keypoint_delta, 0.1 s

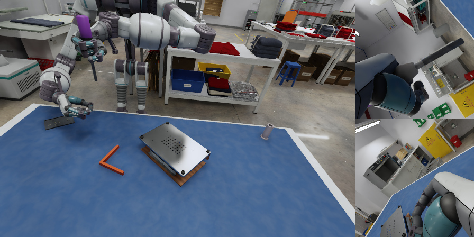R -349 486 664, 97 22 12, 11 3 -99, 0, tips 24 49 132, 28 64 135, 9 55 83. L -247 187 568, 56 7 -83, 83 -3 56, 0, tips 48 -73 130, 29 -47 86, 8 -46 85. Base. Camera 1461, 6 60 80, 100 -10 0

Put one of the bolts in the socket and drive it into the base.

R527512464494467539501467540t501503499i500498499m500500500 L489509507500502501500502501t498496498i502491484m500490486 B500500500
